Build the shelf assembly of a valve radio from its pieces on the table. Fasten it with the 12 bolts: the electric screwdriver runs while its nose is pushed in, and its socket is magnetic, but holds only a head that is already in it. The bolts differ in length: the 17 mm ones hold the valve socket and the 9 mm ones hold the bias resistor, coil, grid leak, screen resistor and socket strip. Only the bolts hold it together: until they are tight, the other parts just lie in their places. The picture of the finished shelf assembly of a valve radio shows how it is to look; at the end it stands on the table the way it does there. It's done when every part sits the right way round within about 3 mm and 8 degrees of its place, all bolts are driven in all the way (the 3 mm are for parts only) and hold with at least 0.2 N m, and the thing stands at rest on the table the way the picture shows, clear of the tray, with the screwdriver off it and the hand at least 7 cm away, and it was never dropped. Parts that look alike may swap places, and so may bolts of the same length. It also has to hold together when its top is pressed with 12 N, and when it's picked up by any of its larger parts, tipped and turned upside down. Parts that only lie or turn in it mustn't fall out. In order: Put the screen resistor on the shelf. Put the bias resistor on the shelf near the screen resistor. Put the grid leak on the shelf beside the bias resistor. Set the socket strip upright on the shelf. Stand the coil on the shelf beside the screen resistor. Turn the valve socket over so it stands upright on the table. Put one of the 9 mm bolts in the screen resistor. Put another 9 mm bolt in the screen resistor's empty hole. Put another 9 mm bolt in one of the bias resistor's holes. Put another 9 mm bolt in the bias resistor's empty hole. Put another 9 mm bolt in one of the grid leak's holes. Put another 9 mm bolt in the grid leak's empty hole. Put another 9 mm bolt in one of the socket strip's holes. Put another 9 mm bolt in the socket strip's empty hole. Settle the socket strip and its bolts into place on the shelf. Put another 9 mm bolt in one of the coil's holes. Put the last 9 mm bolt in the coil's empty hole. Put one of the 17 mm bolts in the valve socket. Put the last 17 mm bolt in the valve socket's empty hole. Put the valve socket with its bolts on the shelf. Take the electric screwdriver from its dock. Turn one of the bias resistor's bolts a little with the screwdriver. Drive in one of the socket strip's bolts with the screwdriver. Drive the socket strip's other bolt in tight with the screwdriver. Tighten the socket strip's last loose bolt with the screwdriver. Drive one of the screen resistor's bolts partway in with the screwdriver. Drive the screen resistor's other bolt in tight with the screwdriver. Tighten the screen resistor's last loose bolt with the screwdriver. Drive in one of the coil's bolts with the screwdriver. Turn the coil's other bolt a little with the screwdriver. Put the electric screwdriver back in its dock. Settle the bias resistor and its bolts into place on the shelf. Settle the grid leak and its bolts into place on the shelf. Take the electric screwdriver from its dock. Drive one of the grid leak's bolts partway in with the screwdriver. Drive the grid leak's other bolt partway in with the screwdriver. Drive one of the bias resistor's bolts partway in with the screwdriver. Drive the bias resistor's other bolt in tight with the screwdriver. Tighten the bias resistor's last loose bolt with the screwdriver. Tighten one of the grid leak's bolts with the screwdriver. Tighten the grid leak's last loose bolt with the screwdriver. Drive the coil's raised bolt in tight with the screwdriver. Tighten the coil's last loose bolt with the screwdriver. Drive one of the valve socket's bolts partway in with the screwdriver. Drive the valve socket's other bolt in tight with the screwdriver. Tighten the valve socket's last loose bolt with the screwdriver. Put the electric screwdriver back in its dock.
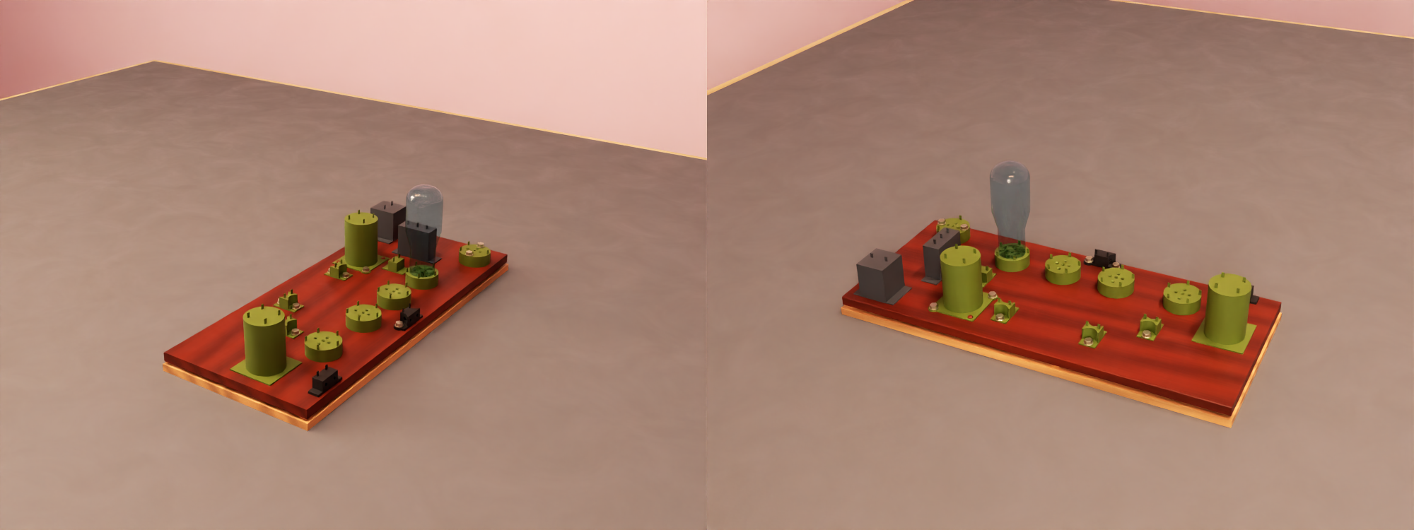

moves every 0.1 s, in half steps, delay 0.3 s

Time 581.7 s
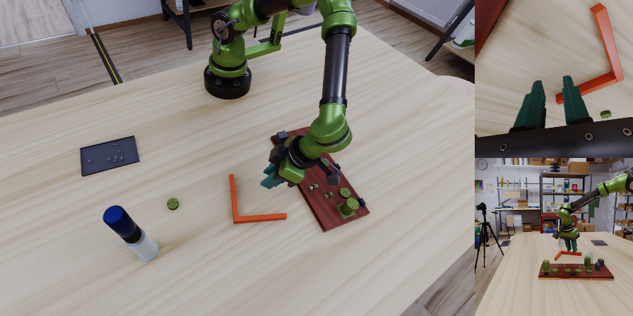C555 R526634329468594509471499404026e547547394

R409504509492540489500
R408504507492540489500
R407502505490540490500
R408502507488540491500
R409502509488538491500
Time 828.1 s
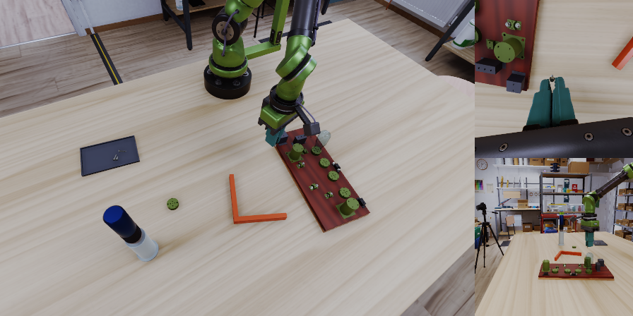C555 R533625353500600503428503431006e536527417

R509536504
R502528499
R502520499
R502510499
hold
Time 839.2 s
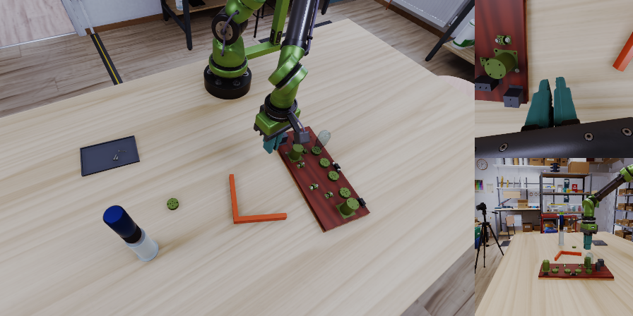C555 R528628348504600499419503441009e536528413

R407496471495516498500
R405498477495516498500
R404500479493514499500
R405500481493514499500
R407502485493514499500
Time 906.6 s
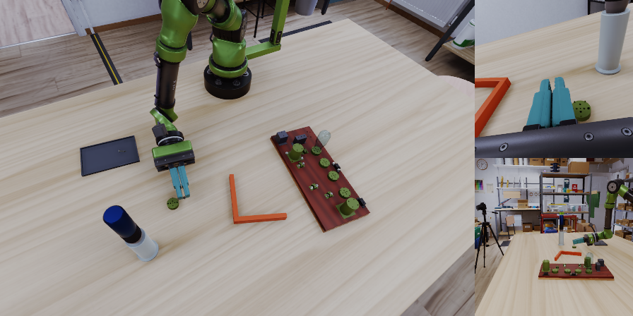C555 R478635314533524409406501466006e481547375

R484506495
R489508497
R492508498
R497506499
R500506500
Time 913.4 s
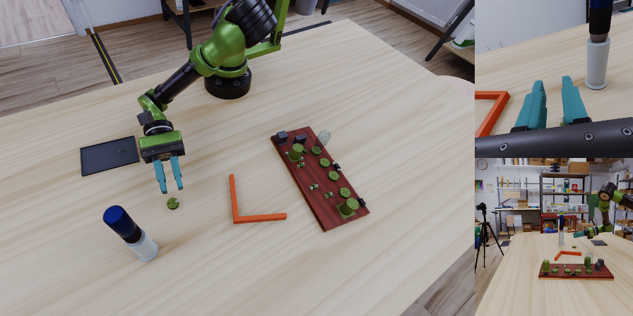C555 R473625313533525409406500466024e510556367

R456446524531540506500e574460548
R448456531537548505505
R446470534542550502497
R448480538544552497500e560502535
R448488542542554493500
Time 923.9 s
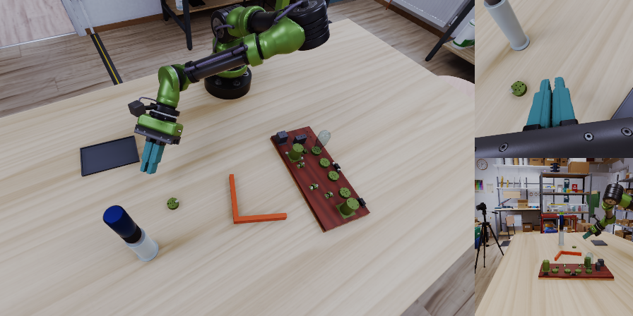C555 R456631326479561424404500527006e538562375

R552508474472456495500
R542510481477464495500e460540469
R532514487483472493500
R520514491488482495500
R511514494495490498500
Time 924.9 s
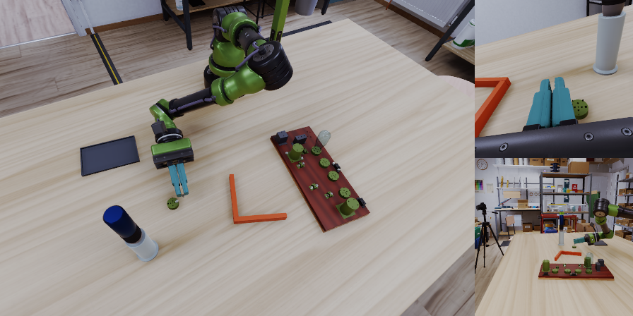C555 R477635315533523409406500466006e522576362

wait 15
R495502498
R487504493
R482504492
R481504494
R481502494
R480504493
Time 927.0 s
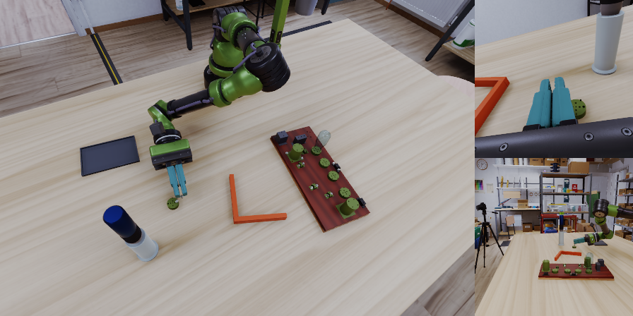C555 R476635314533523409406500466006e520577361

R480504493
R483504493
R484506495
R486506496
R492506498
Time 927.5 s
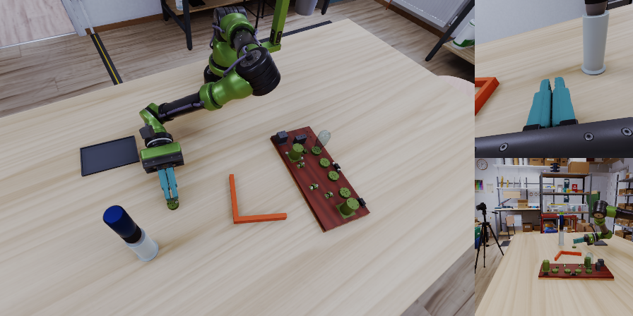C555 R471636312534523409406500466006e515579360

R497506499
R500506500
R500506500
hold
hold
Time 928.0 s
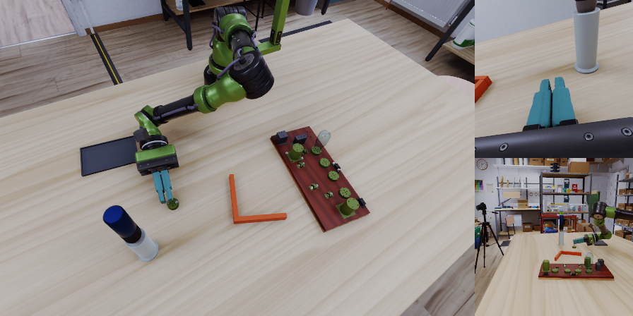C555 R468638312533523409406500466006e513580359

hold
hold
Re409394518
hold
R502498499501498502514
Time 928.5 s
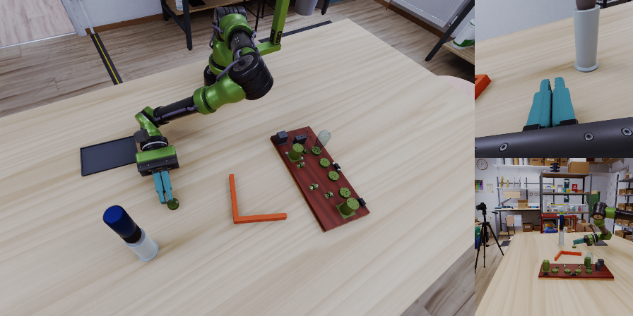C555 R468638312533523409406500466006e512581359

R503502501503498501504
R500496500500500500518
R500490500
R500488500
hold
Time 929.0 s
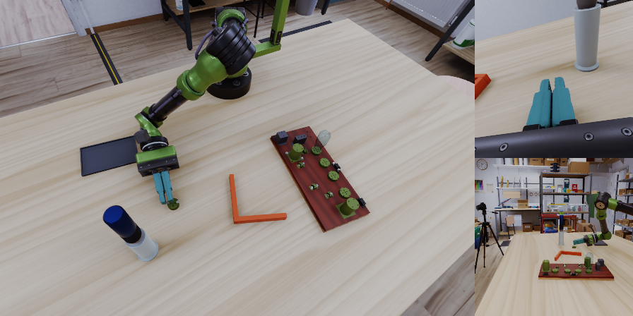C555 R468639312534524409406500465006e501567361

hold
hold
hold
hold
hold
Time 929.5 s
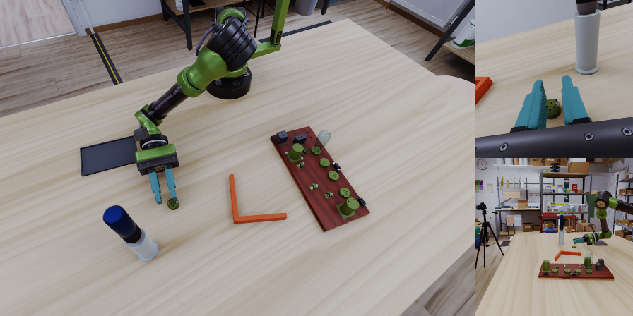C555 R468637312533523409406500466024e502566362

hold
hold
hold
Re477478508
hold
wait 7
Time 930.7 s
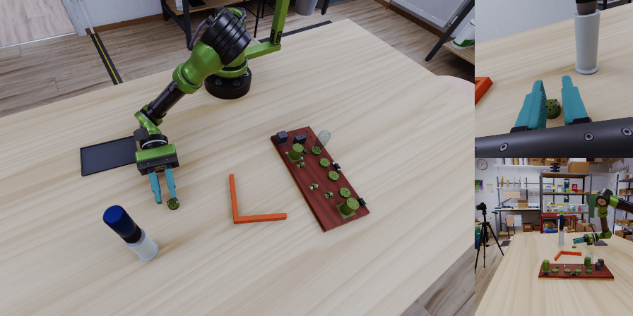C555 R468637312533524409406500466024e498563363

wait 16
R500494500503498501500
R502484499504494503500
R506478499508484502500
R509482500515470507500
R508490502521458514526
R510498506526450518500
R509504509526446522500
R508506507525444525500
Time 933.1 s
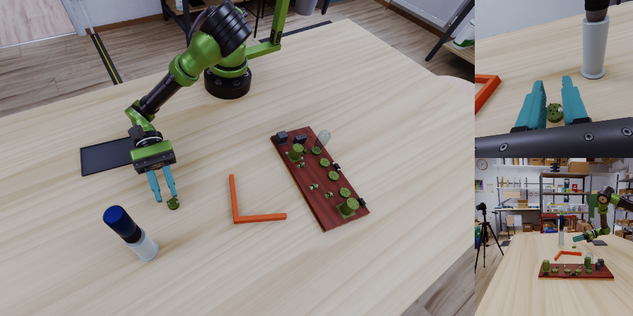C555 R469633311544531415411500454024e498560364

R507508508523444529500e493512495
R505508509519444531500
R504506507515444531500
R500506504513444532500
R498508505509444534500
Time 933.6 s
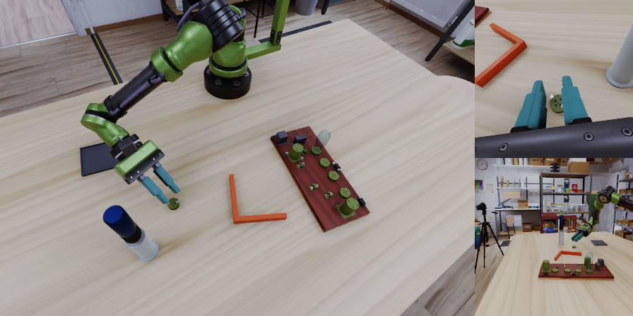C555 R472634313567559455445499417024e494559365

R498506505505444534500
R499504503500444534500
R496506500497444536500e532506496
R495506498494444535500
R494508497491444534500
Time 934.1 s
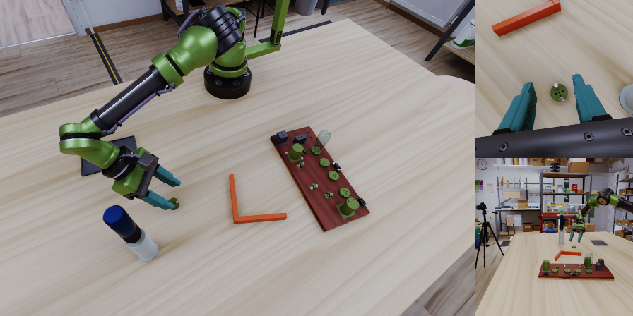C555 R472636315558582497495500400050e494562363

R493508495486444533500
R494508494482444530500
R494510494480448527500
R496512493483456523500
R498512492485464518500e538492511
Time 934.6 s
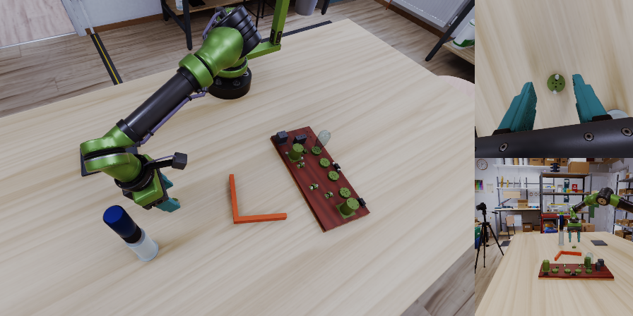C555 R470637314525596513547500412050e504561364

R499514494486470512500
R498516496491480509500
R499514498496490505500
R500512500496496502500
R500506500498498501500
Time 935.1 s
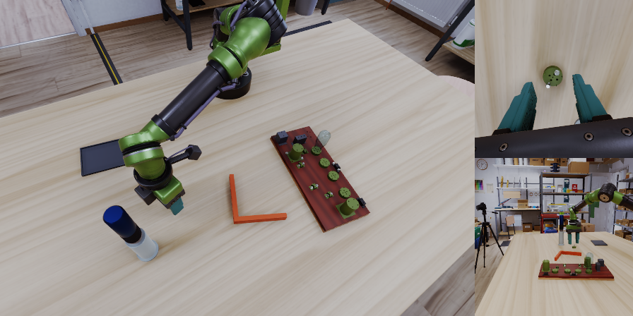C555 R469641312502600503578500437050e515557367

hold
hold
hold
hold
hold
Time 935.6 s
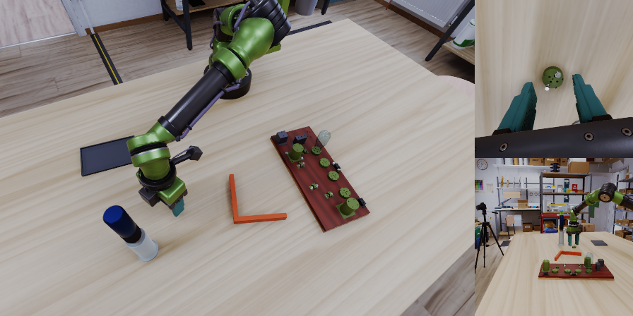C555 R469643312499600500581501442050e516558367

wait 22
R500502500500502500484
R501508502
R501512502501504497500
R501512502501506497500
R500512500
R500512500
R500508500500500500466
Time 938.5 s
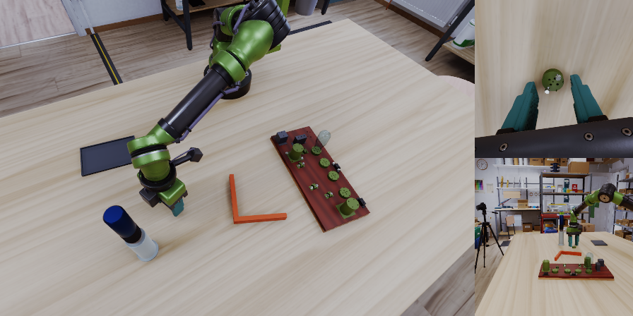C555 R469645312500600501580500440038e516558367

hold
hold
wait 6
Re468470508
hold
hold
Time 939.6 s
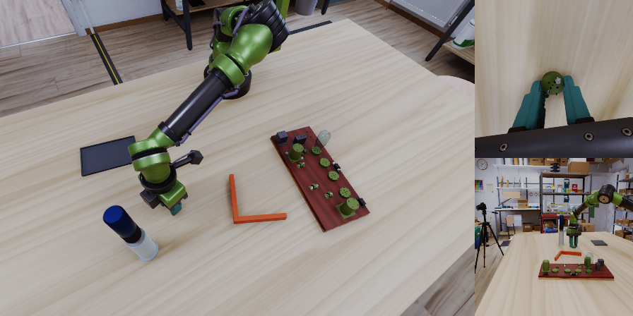C555 R469647312501600501579500439028e516559366

hold
hold
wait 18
Re484486504
Re466474509
Re458472511
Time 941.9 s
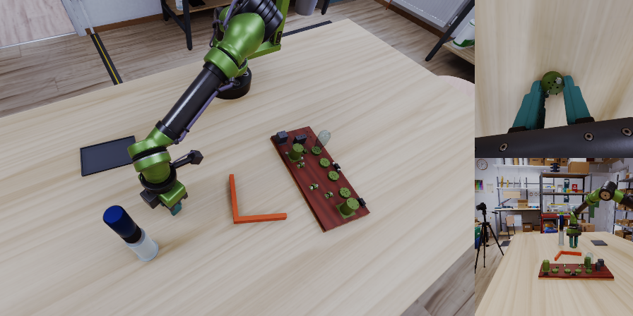C555 R469647312501600501579500439028e512556368

Re456476511
Re456478511
Re456482511
Re457486510
Re457488510
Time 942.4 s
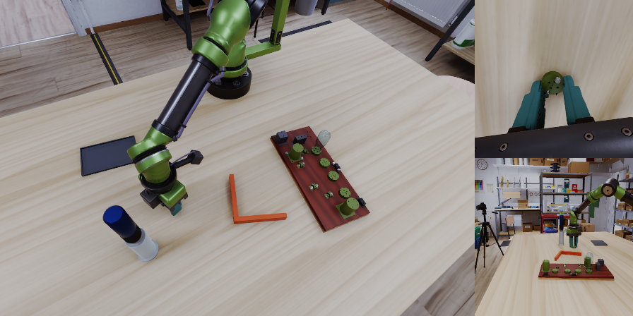C555 R469647312500600501579500439028e504550370

Re457490510
Re460492510
hold
Re488498502
hold
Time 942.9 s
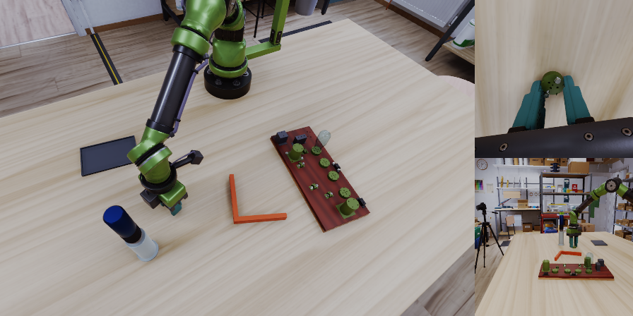C555 R469647312500600501579500439028e492546373

hold
hold
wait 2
R503492501500502500500
R505480502500504500500
R520474512500508500500
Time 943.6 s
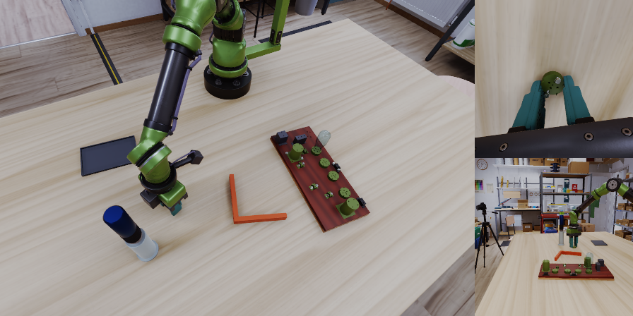C555 R469647312501600501579500439028e488546374

R540474528504514498500
R561476542505520497500
R574478548506526494500
R580480550504528495500
R581480549504528495500
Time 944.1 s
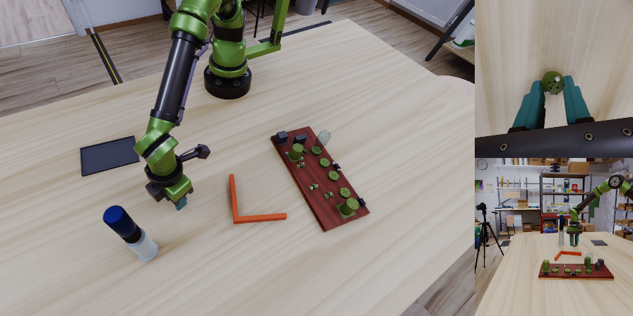C555 R474642315501600501575500434028e492541377

R584478545504528495500
R586476540504530498500
R584472536502530499500
R584468536500528500500
R582468542500526500500
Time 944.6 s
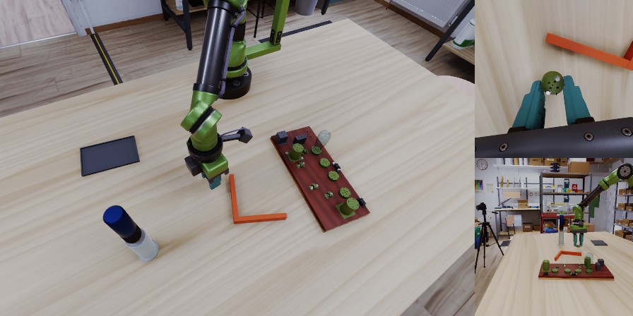C555 R495636328506600504556500417028e502531387

R579472548500526500500
R577478554500524500500
R576482559502522499500
R573486563502520499500
R569490565502518499500
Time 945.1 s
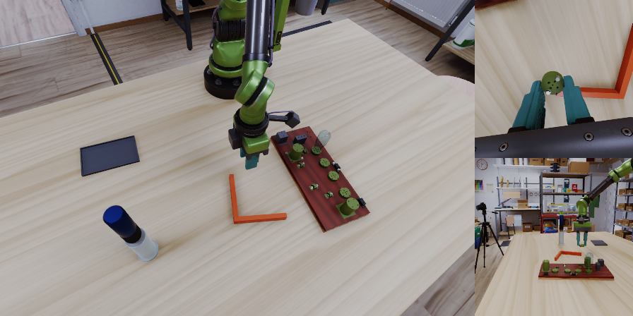C555 R518628339506600502532500405028e510524400

R569496567502518499500
R569500567499520498500
R569502565500522500500
R569506565500526500500
R568518561501532502500
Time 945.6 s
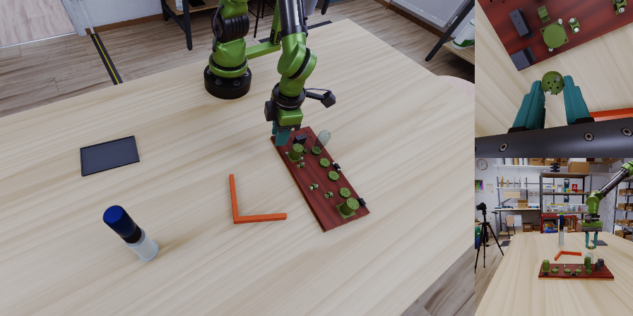C555 R538625356507600502514501401028e513520413

R566528555502538504500
R555536543501542506500
R541540525501540506500
R526540511501532506500
R515538503502524504500
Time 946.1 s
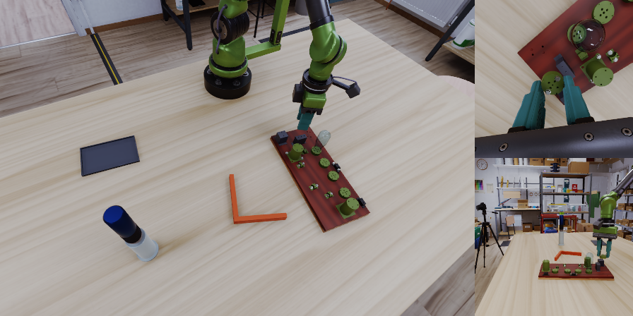C555 R556628373505600500487500401028e517519419

R507530501501514502500
R502520499
R500510500
hold
hold
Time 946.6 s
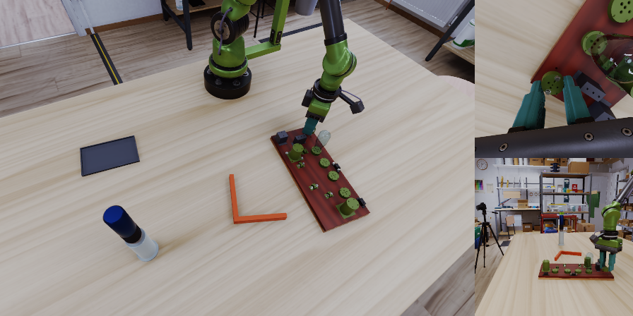C555 R563639377500600500461500408028e528524415

R500500500
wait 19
R502504499
R503506501
R503508501
R503508501
R500506500
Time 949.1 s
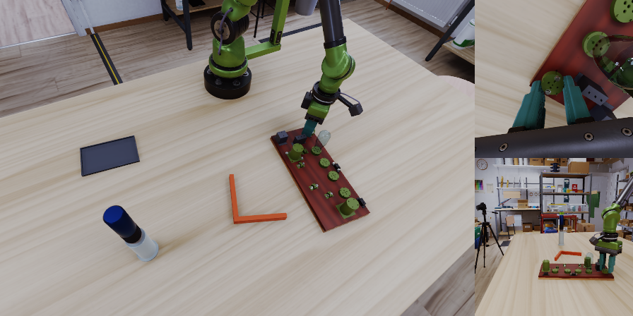C555 R563640377500600500461500408028e529524414

hold
hold
hold
hold
hold
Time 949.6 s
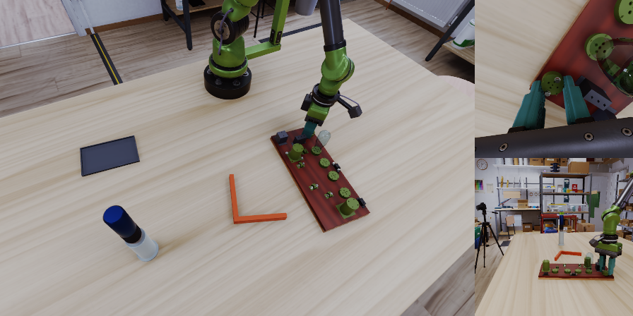C555 R564642377500600500461500408028e530525414

hold
hold
R500504500
R500506500
hold
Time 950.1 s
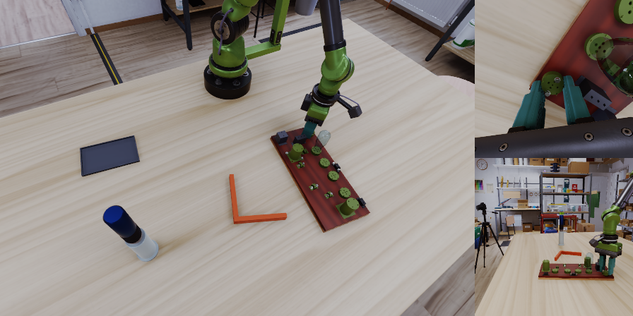C555 R563642377500600500461500408028e530525414

hold
hold
hold
R500502500
hold
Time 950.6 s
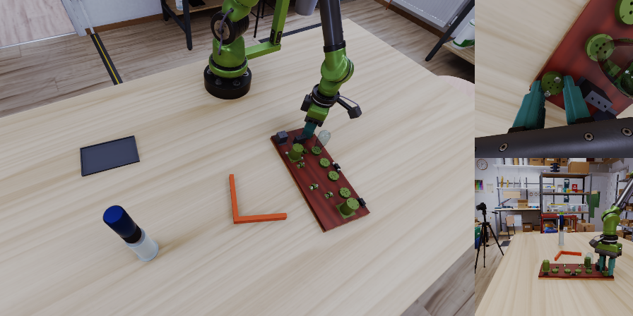C555 R564642377500600500461500408028e530525414

R500502500500500500514
R500502500500500500504
hold
hold
hold
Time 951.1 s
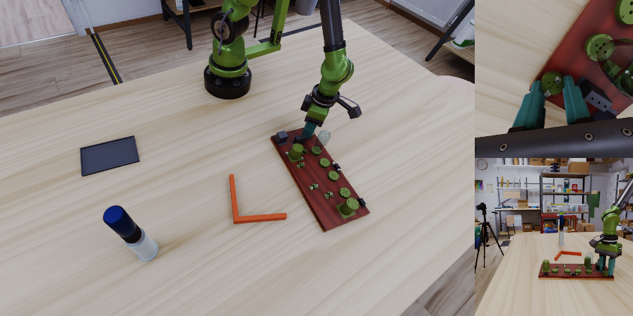C555 R564642377500600500461500408028e530525414

hold
hold
hold
hold
hold
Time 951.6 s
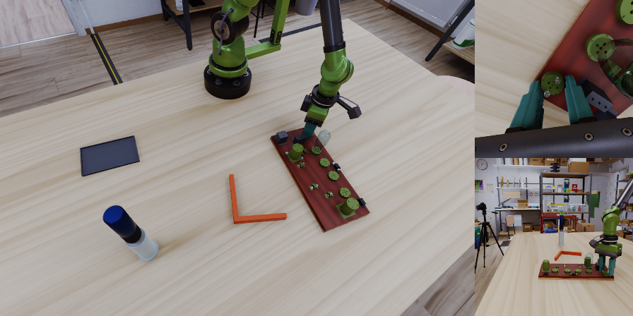C555 R564643377500600500461500408032e530525413

hold
Re510502510
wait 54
R500498500
R500486500
R500470500
R500452500
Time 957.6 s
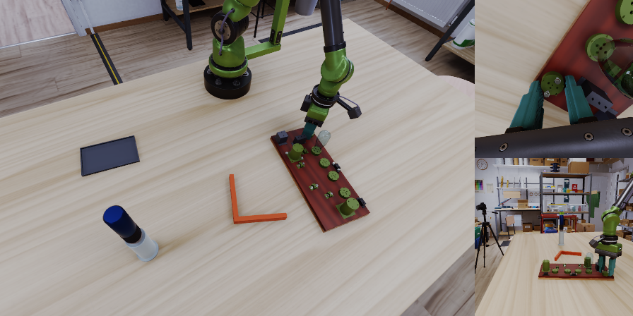C555 R564643377500600500461500408032e532525415

R496438497
R481436485499502498500
R462444473497504495526
R445466462497504490500
R432486455495504487500
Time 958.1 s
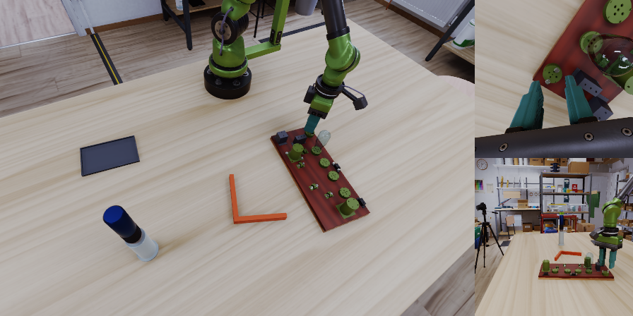C555 R563633376500600500461500408032e526522419

R425496450492506486500
R424498448492506486500
R425500445492506486500
R425502445492506486500
R425500445492506486500
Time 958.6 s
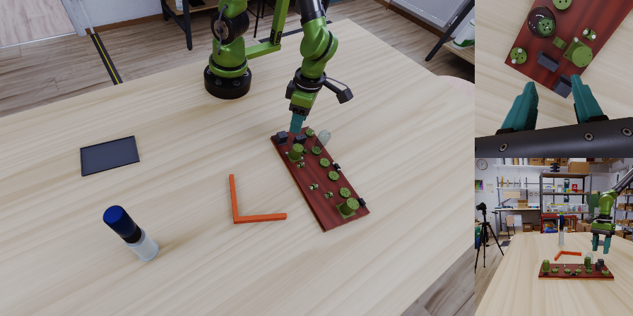C555 R548624366510599495457500410053e513518421

R424498444492504486500
R422496445492504486500
R422494445492504486500
R425492445492506486500
R426492447491506487500
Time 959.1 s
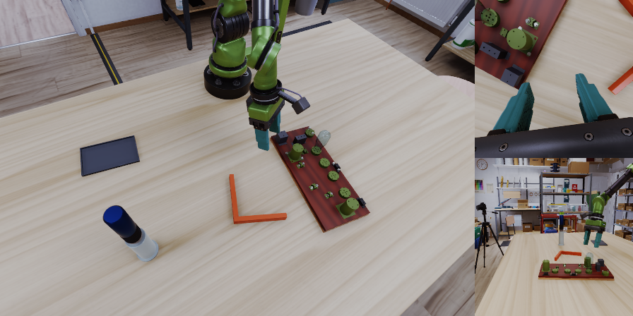C555 R527624351523596488452500412058e508518417

R427492446491506487500
R427492446491504487500
R425494445491506487500
R423494446491506487500
R421494447491506487500
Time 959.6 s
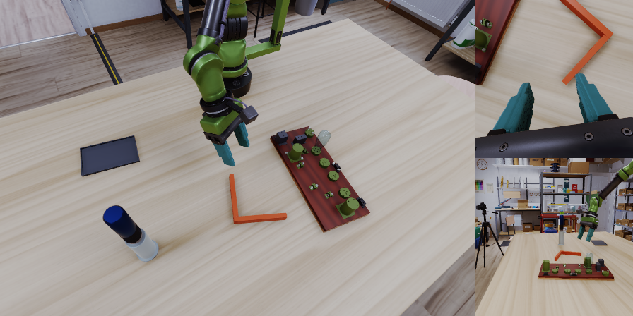C555 R507622337535591479448501415058e504521406

R424492448491506487500
R426494447491506487500
R425496445491506487500
R425496443491506487500
R427496442488504486500
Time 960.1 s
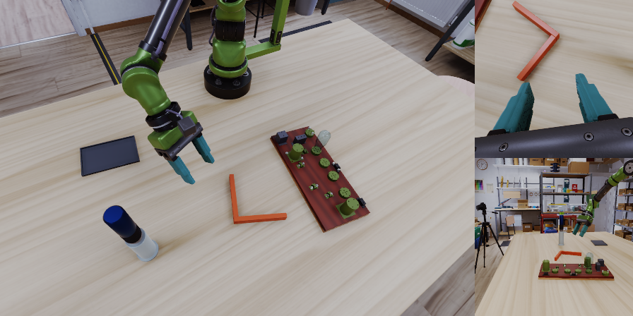C555 R486620322545584470443501418058e495528393

R428494439488504486500
R431490437490504485500
R445490441491504487500
R456492449490502490500
R471494455492502493500
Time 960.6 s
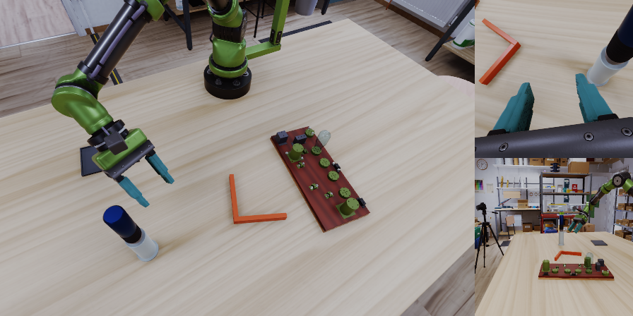C555 R465619307554574460440501420058e481540380

R482496462494502494500e488542477
R495496473
R505498484
hold
hold
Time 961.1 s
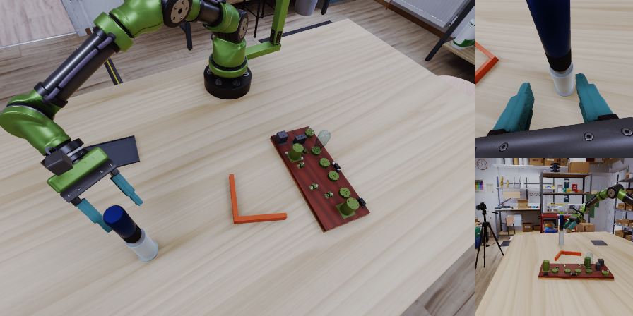C555 R454617293560566454439501421058e470555373

R502500499
hold
hold
hold
hold
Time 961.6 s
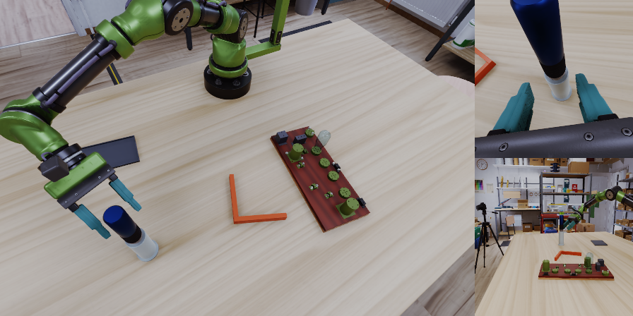C555 R455617291560565454439501421058e471556372

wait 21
R503500496
R512500489
R522500481
R524500478
R523500476
R524498478499500498500
R522498481
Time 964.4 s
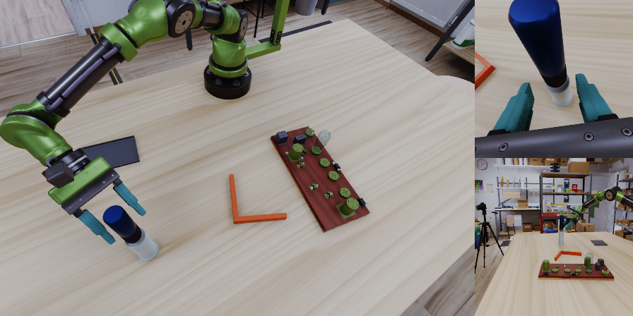C555 R458617288560565454439501421058e472557371

R514500488
R508500493500500500460
R503500496500500500460
R499500498500500500460
R500500500498500501460
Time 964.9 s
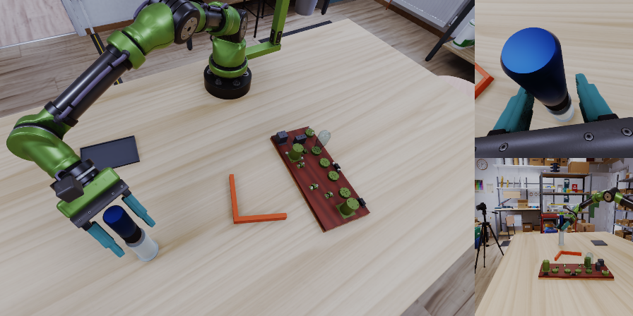C555 R463617283561565454439501421058e474558369

R500500500498500501460
R500500500500500500500
hold
hold
hold
hold
